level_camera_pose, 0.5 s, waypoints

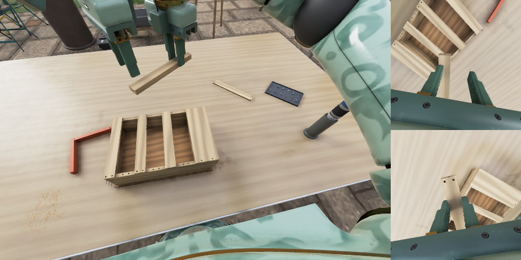R -52 221 378, 1 100 1, 77 0 -64, 23. L -151 186 296, -1 100 0, -65 -1 76, 46. Base. Head -12 57. Camera 457, 0 84 55, 100 0 0
R487555345501600501577500436023 L462547324499600500435499576046 B500500500 E500500

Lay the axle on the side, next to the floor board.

R487558337500600500600500490014 L452542319499600500474500596046
